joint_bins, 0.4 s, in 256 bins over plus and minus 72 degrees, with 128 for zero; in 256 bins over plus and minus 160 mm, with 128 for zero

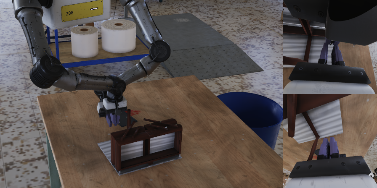R joints 56 15 -108 95 52 -70 -73, 353 -2 161, 0 0 -100, -26 -97 0, 6. L joints 39 15 -122 94 -33 -82 -63, 323 5 130, 85 -22 -48, -25 -97 0, 14. Torso joints 583. Base. Camera 1778 -906 1174, -71 52 -46, 58 81 2

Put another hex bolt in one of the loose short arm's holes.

128 128 128 128 128 128 128 0 127 128 128 129 127 127 128 38 128 128 128 128
